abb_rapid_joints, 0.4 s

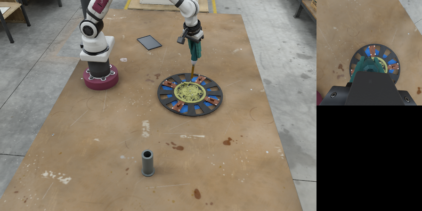R joints 5 28 98 8 54 -85, 457 22 930, 19 25 -95, 78 -63 -1, 28. Camera 385 -996 1563, -7 72 -69, 100 10 0
MoveAbsJ [5.5,28.0,98.0,8.0,53.7,-84.9], vmax, fine, tool0;
g_MoveTo 27.9;

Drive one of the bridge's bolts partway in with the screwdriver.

MoveAbsJ [2.6,34.6,86.3,-4.2,65.2,-78.5], vmax, fine, tool0;
g_MoveTo 0.4;
